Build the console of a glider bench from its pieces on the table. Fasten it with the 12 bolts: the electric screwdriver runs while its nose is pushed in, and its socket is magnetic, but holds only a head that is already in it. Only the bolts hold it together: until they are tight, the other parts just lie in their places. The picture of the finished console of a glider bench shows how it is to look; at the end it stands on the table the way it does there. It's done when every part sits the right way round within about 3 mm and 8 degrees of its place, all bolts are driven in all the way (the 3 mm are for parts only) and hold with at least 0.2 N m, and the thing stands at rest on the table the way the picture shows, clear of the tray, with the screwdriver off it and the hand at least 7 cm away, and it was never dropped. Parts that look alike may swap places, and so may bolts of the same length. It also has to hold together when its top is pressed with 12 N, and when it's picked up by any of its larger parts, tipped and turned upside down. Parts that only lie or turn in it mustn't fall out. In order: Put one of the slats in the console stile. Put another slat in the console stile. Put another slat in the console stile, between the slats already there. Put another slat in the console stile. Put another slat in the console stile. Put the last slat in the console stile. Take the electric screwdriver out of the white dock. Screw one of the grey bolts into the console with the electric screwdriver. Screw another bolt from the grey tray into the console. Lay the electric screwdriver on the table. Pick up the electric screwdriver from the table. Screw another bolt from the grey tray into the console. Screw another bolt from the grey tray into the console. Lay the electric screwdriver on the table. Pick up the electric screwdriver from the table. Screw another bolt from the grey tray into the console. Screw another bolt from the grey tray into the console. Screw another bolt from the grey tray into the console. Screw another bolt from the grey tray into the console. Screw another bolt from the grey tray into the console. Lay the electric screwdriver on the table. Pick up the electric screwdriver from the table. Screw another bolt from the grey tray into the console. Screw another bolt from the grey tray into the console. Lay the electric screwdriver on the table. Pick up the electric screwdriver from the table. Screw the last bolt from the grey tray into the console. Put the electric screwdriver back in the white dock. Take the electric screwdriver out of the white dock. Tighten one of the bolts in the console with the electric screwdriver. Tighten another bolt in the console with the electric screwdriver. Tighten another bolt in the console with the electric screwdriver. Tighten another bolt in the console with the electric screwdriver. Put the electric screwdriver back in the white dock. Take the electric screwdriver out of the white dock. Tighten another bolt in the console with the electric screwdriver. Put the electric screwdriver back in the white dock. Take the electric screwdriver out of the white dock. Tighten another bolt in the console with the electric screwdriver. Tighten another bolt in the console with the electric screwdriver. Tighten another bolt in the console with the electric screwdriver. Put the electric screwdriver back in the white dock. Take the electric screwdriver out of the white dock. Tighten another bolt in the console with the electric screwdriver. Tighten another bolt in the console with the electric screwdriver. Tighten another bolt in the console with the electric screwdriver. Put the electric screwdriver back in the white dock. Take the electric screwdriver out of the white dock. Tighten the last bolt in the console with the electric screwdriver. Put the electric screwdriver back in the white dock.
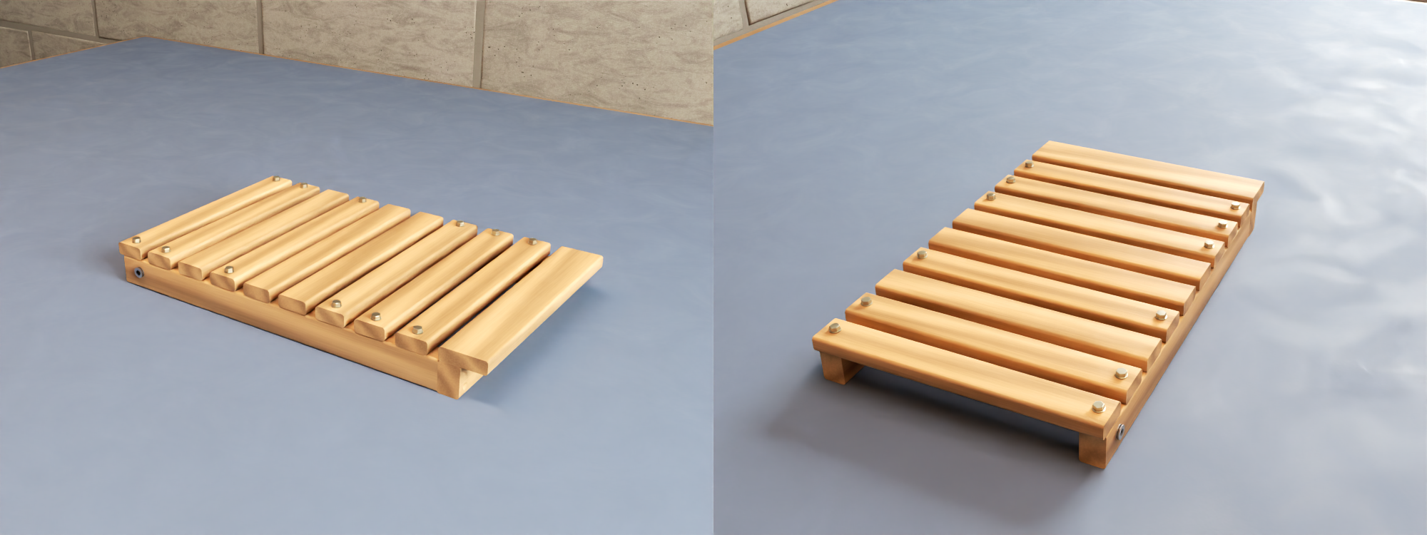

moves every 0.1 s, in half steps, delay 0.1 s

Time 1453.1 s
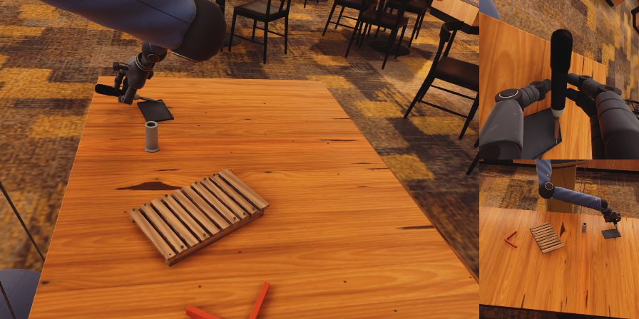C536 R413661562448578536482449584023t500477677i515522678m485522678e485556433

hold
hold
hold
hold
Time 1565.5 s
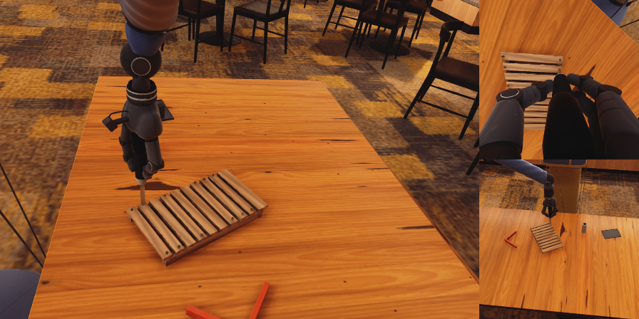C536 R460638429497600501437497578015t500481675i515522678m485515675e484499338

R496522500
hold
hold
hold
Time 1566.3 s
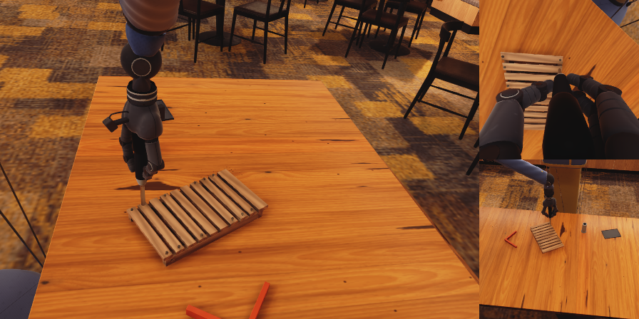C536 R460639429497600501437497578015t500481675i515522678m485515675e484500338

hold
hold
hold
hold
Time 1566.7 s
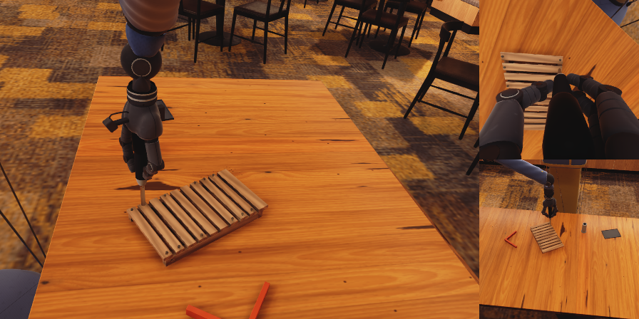C536 R460639429497600501437497578015t500481675i515522678m485515675e484500338

R496522500
hold
hold
hold
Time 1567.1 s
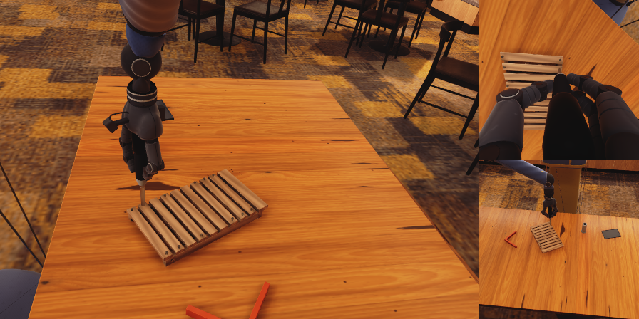C536 R460639429497600501437497578015t500481675i515522678m485515675e484500338

R497522499
hold
hold
hold
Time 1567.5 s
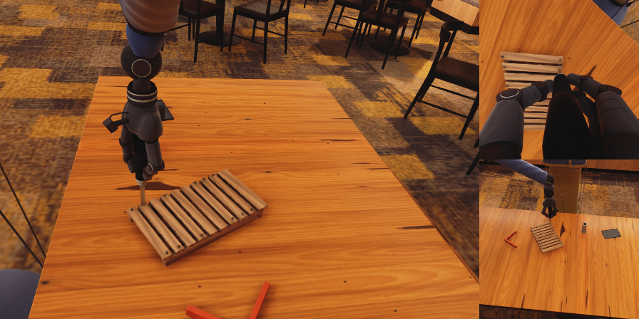C536 R460639429497600501437497578015t500481675i515523678m485515675e484500338

R496522500
hold
hold
hold
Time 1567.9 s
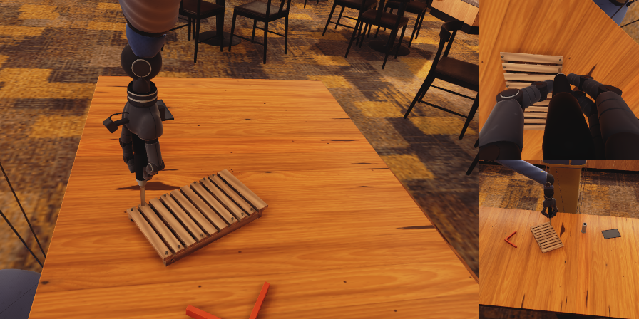C536 R460639429497600501437497578015t500481675i515523678m485515675e484500338

hold
hold
hold
hold
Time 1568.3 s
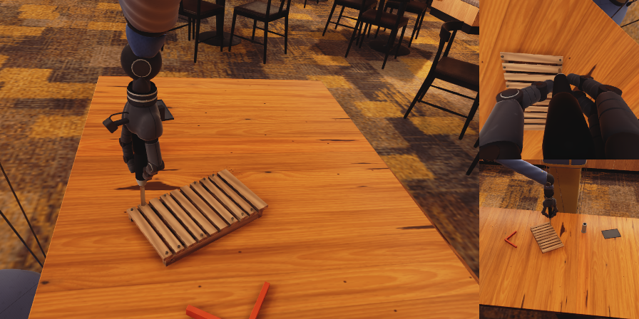C536 R460639429497600501437497578015t500481675i515523678m485515675e484500338

hold
hold
Re440786395
hold
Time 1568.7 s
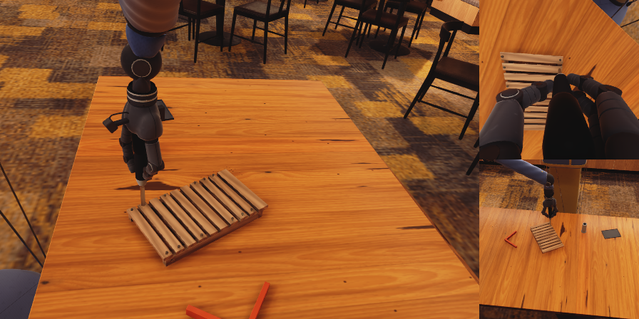C536 R460639429497600501437497578015t500481675i515522678m485514675e484500338

R500498500500500500500
R499498503
Ri500482493
hold
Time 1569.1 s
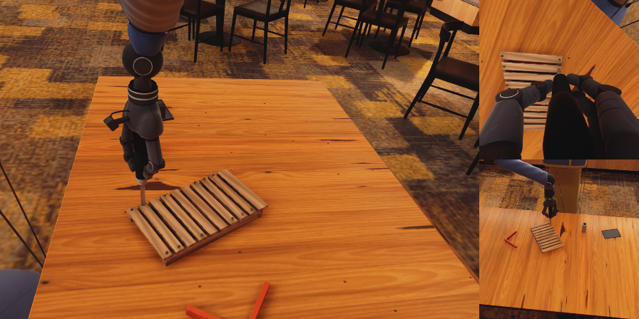C536 R460639430496600500437497578016t500480675i515522678m485514675e484505337

hold
hold
hold
R496490502
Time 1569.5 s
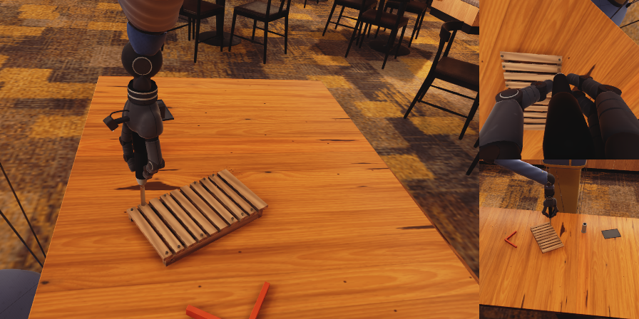C536 R460639430496600500437498578016t500480675i515522678m485514675e484504337

R497474503
R495476515490500498500e508500534
R491486530476498495500
R489496540467498494500
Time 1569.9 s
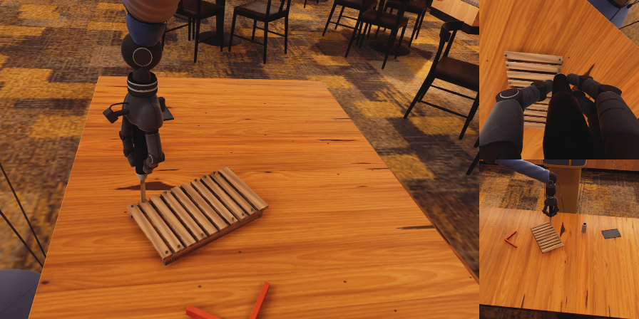C536 R459636431498600495437502577016t500480675i515522678m485514676e484503339

R490498543467498494500
R489500540467496494500
R489504535465496495500
R490504533467494494500e491504652
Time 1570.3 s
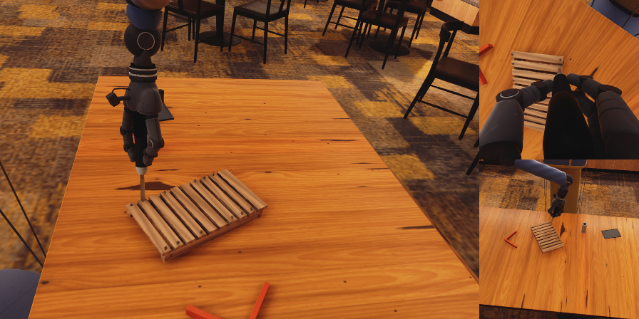C536 R458637440502595469435525572016t500480675i515522678m485514676e488503379

R490502528474494496500e484492626
R493496520483498496500e485478591
R497484503496500500500e493460534
R505468491509502501500e498432481
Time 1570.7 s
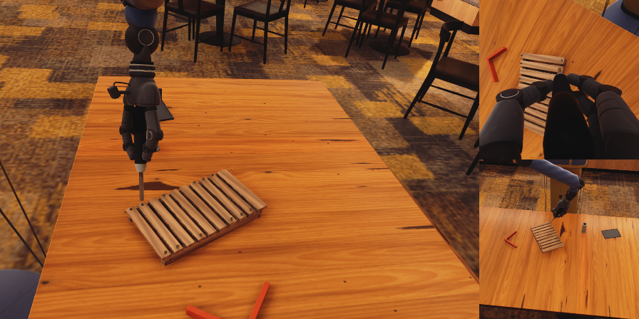C536 R457637443505590457434536567016t500480675i515522678m485514676e485501397

R510478483518502506500e501436441
R521480482523502508500
R532480482528504510500e511476372
R537486480531504513500
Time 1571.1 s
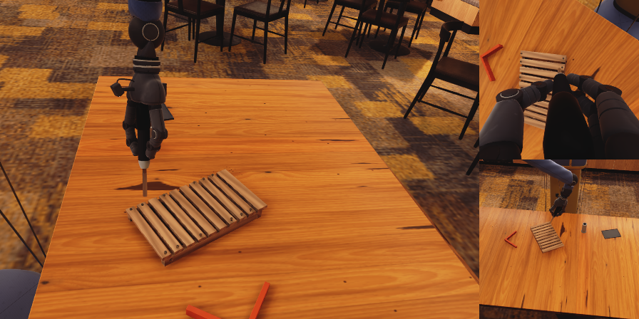C536 R461632440500596472434521573016t500480675i515522678m485514676e486487380

R538490477532504515500
R537494475532504515500
R538492477533504512500
R537494475533504512500
